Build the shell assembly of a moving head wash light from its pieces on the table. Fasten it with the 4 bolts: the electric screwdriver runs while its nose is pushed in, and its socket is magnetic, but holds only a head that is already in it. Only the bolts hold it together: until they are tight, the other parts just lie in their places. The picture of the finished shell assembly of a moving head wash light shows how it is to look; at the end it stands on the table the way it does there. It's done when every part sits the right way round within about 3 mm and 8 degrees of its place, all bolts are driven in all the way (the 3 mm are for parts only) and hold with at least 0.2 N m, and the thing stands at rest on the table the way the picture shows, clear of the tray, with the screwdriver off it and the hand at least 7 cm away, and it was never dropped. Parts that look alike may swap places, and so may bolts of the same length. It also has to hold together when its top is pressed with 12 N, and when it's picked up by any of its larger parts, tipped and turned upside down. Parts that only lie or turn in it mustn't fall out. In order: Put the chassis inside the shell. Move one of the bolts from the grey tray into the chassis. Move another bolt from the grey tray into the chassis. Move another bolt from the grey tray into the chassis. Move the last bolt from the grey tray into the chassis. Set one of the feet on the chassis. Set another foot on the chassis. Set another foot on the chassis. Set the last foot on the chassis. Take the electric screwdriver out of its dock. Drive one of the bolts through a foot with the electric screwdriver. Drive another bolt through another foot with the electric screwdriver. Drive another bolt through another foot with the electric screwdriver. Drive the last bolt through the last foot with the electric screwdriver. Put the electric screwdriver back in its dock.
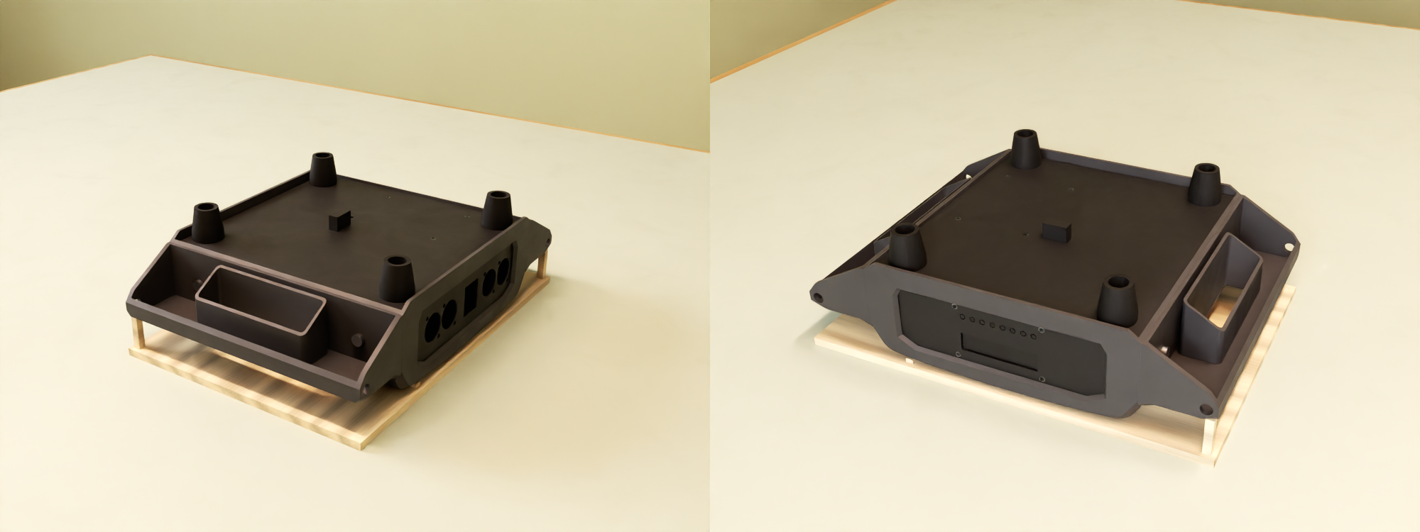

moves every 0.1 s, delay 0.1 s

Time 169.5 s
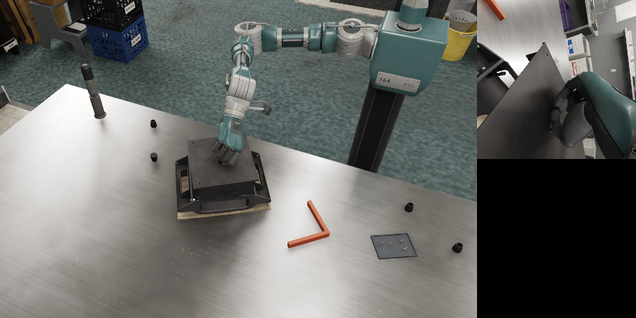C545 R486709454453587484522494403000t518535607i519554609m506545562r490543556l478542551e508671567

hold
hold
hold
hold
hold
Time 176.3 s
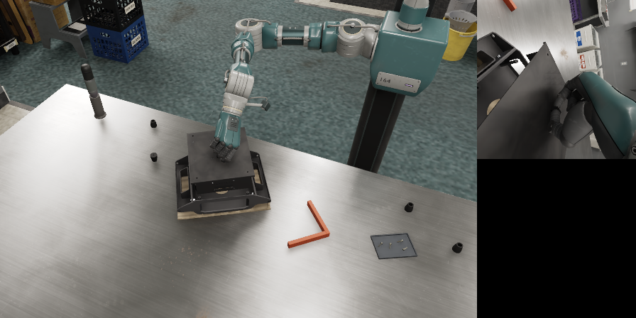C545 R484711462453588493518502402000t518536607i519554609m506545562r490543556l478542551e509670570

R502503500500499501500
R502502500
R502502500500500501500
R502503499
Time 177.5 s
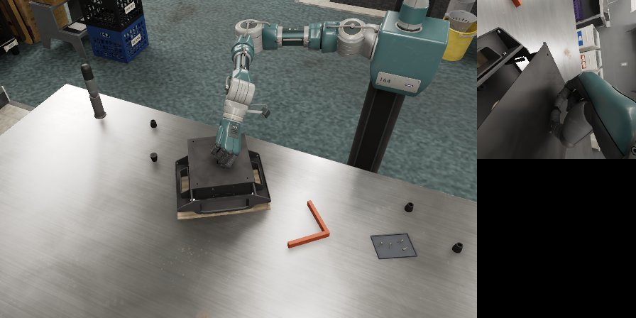C545 R484717461452587493518502402000t518536607i519554609m506545562r490543556l478542551e509671570

R502498498499500500500
R502497498499500500500
R502497499499500500500
hold
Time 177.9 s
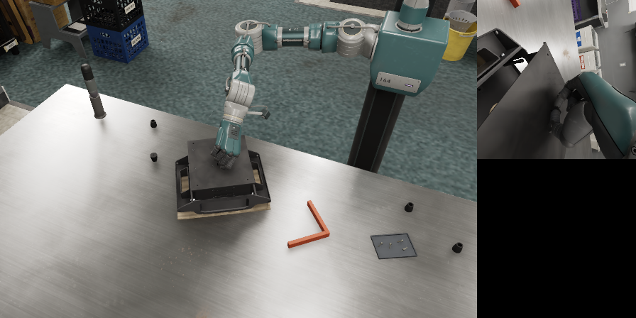C545 R484717460452587492518501402000t518536607i519554609m506545562r490543556l478542551e509671569

hold
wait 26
Rt500516490
hold
hold
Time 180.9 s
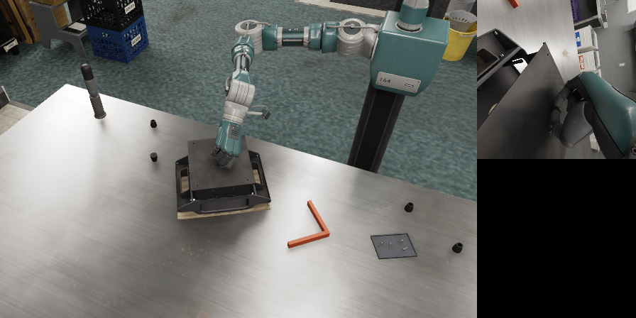C545 R484717460452587491518500402000t518536607i519554609m506545562r490543556l478542551e509671569

hold
Rt501516490
hold
hold
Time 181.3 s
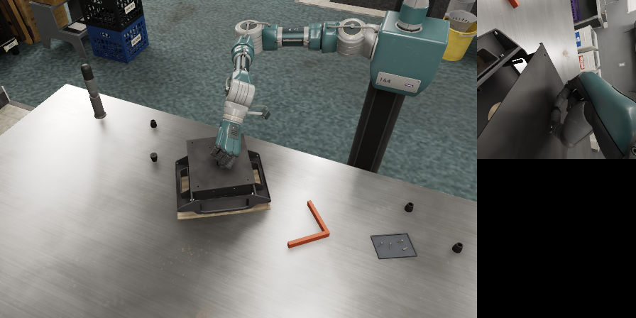C545 R484717460452587491518500402000t517536607i519554609m506545562r490543556l478542551e509671569

hold
hold
hold
hold
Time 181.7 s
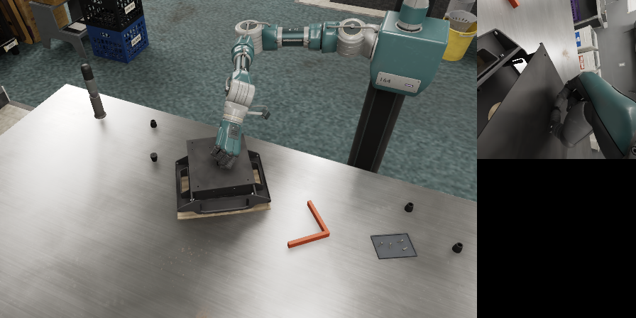C545 R484717460452587491518500402000t517536607i519554609m506545562r490543556l478542551e509671569

hold
hold
hold
Ri503485488
R502498501499500501500
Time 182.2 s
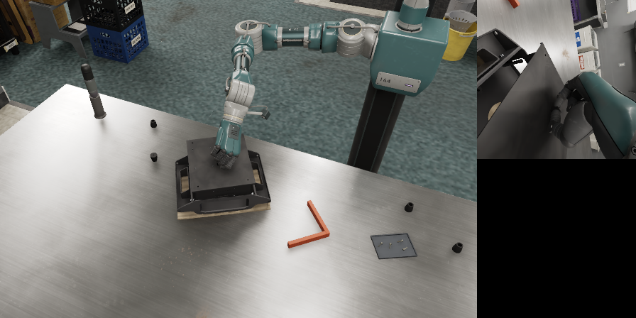C545 R484717460452587491518500402000t517536607i519554609m506545562r490543556l478542551e509671569

R503499502497500502500
R504500503496499502500
R504501503497499501500
R502501502498500500500
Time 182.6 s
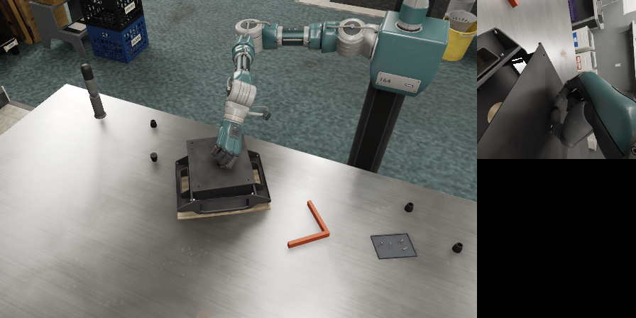C545 R485718460450586488519497402000t517536606i519554609m506545562r490543556l478542551e509671571

R501501501498500500500
R501502501
R502503502499500499500
R502503501
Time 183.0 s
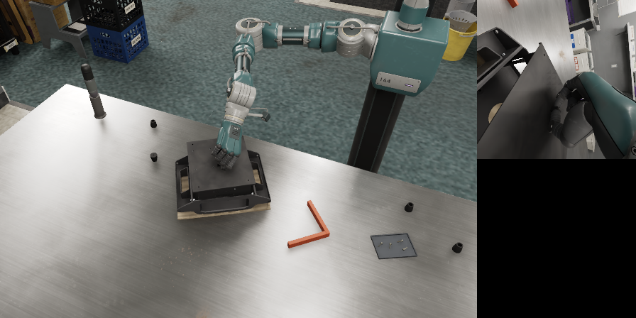C545 R485719461450586486519495402000t517536606i519554609m506545562r490543556l478542551e510671573

R502503501
R502503500
R502504501499499500500
R502505502
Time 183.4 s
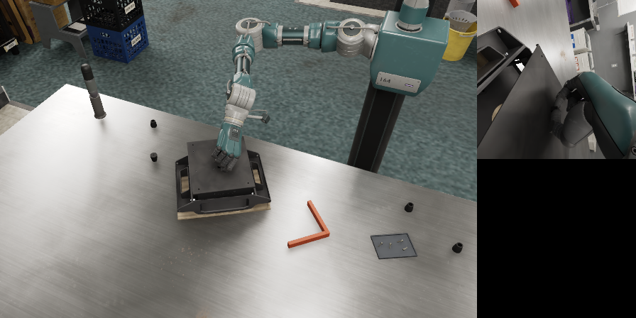C545 R485721461451586486518494402000t517536606i519554609m506545562r490543556l478542551e510671573

R502505502t502515491
R501505502
R501504501499500500500
R502504500
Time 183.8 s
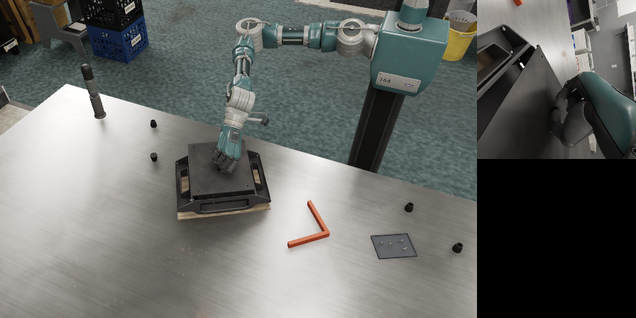C545 R485724461451586485519493402000t517536606i519554609m506545562r490543556l478542551e510671573

R502503500
R502503500
R502504500499500500500
R503504501
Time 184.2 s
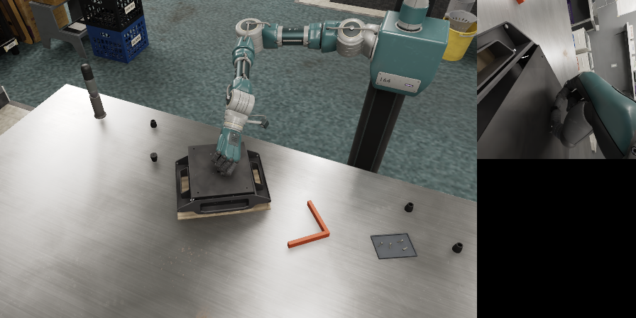C545 R484727461451586484519493402000t517536606i519554609m506545562r490543556l478542551e510672573

R503504501
R503503501
R502501500
R502500500
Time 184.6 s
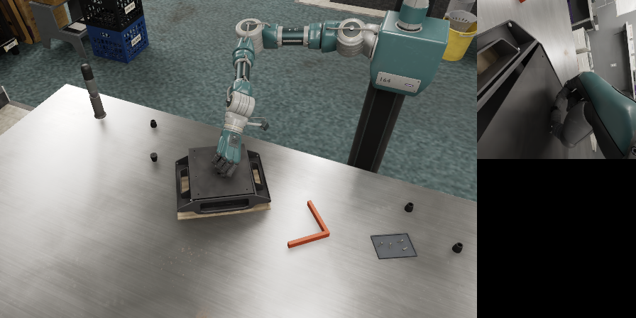C545 R484729462451586484518492402000t517536606i519554609m506545562r490543556l478542551e510672573

hold
R502498500
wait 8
R502497499
R503494499
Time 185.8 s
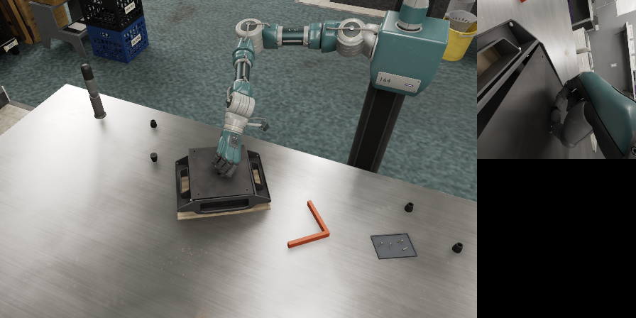C545 R484729462451586484518492402000t517536606i519554609m506545562r490543556l478542551e510672573

R503491499
R503487499t502516491
R503483499499499500500
R503481499i503485488
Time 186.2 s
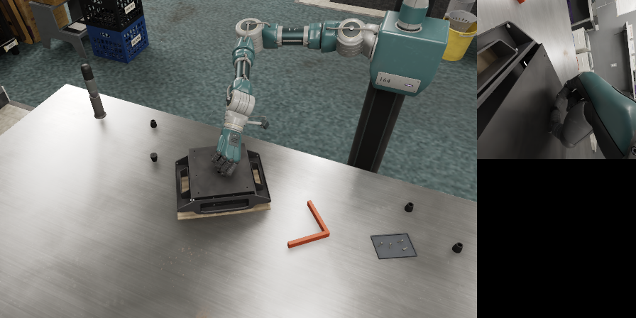C545 R484727462451586484518492402000t517535607i519553609m506545562r490543556l478542551e510672573

R502480499t502516490
R501480500
R502480500500500500500
R502481501
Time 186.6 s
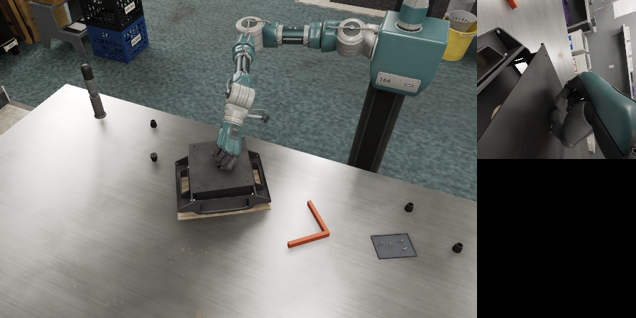C545 R485720461452586483519491402000t517535607i519553609m506545562r490543556l478542551e510671574

R502481500
R501481500
R502482501
R502485501
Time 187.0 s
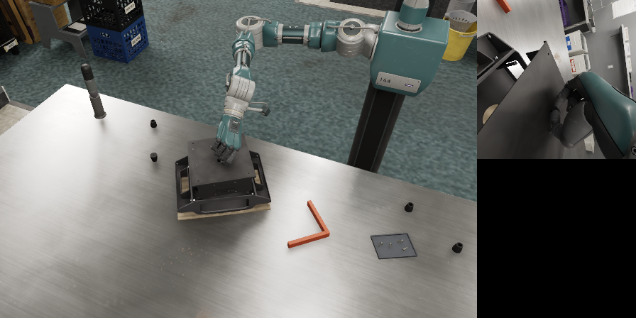C545 R485713461452586483519491402000t518535607i519553608m506545562r490543556l478542551e510670574

R502488500
R501491500501500500500
R501494501502500500500
R500497502504500500500
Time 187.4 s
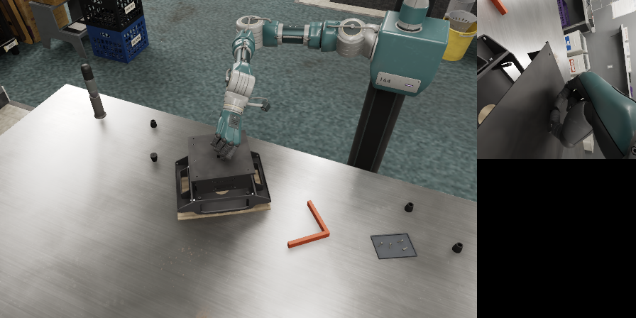C545 R485709461452586484519492402000t518535607i519553608m506545562r490543556l478542551e510669574

R500498501505500500500
R500499501505500501500i503486489
R500499500504500501500
R500498501503500500500
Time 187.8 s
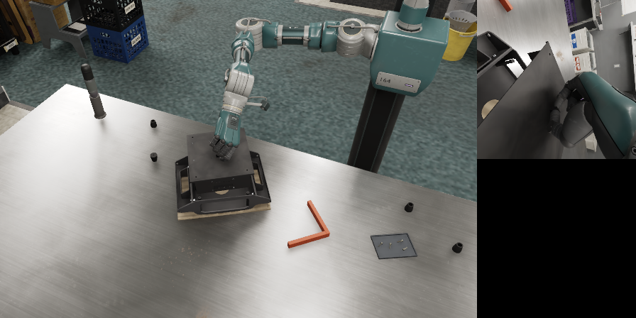C545 R484710462451587489519499402000t518535607i519553608m506545562r490543556l478542551e509670572

R501497501502500500500
hold
hold
hold
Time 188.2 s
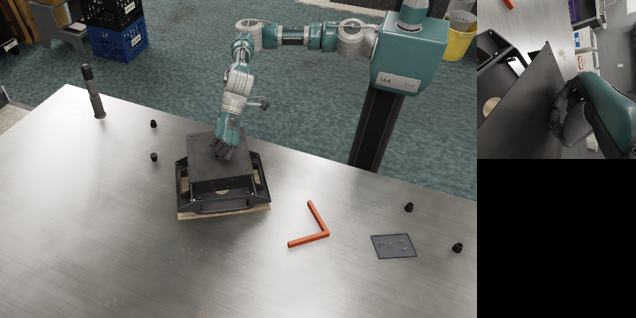C545 R483710462451587491519501402000t518535607i519553608m506545562r490543556l478542551e509670571

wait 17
Rt501517489
hold
hold
hold
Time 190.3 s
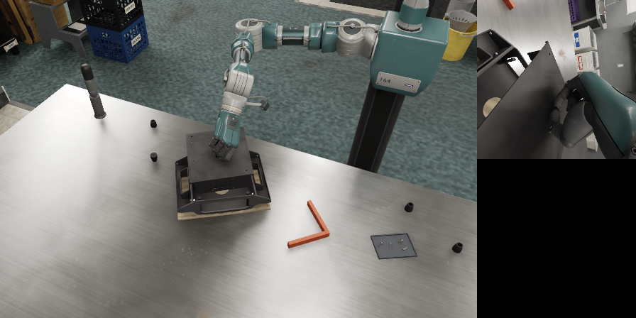C545 R483710462451587491519501402000t518535607i519553608m506545562r490543556l478542551e509670571

hold
Ri503486490
hold
hold
hold
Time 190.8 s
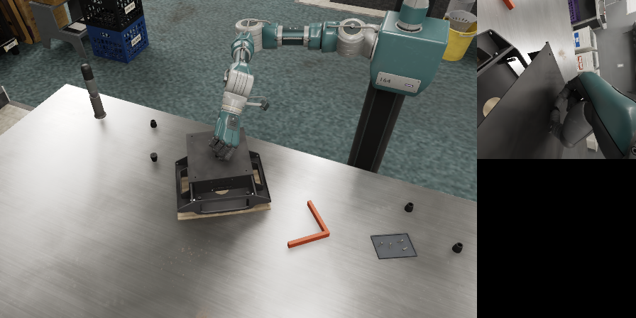C545 R483710462451587491519501402000t518535607i519553608m506545562r490543556l478542551e509670571

hold
hold
hold
hold
